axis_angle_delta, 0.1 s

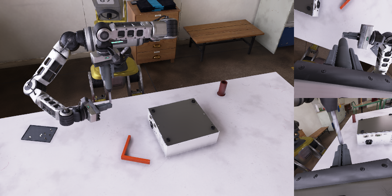R 362 -89 902, -34 93 -17, 94 34 -1, 1. L 360 -78 1071, -1 -1 -100, 19 -98 1, 30. Base. Camera 1271 -139 1710, -74 19 -65, 25 97 0

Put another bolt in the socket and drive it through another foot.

right position: 0.0 0.0 0.0; gripper: 0.0
left position: 0.0 0.0 0.1; rotation: 0.03 -0.05 1.00 12.5; gripper: 0.0
